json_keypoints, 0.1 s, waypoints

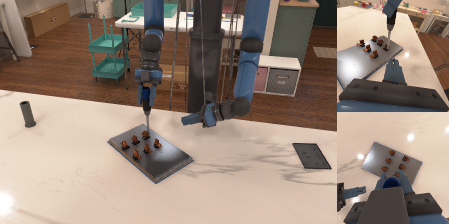R 418 -154 185, 50 2 -87, 0 -100 -2, 35. L 379 -6 98, 1 -91 -41, -100 -1 0, 3. Camera 1369 166 747, -83 -20 -52, -24 97 0
{"right": {"points": [357.9, -156.5, 289.0, 418.0, -126.7, 185.7, 418.0, -182.1, 184.6]}, "left": {"points": [378.3, 103.9, 147.2, 368.2, -5.7, 98.1, 390.8, -5.5, 98.2]}}

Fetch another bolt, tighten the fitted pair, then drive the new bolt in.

{"right": {"points": [356.9, -155.9, 285.9, 417.8, -144.3, 182.6, 417.8, -164.7, 182.4]}, "left": {"points": [379.0, 102.9, 147.7, 367.3, -6.4, 97.8, 393.1, -6.1, 97.8]}}
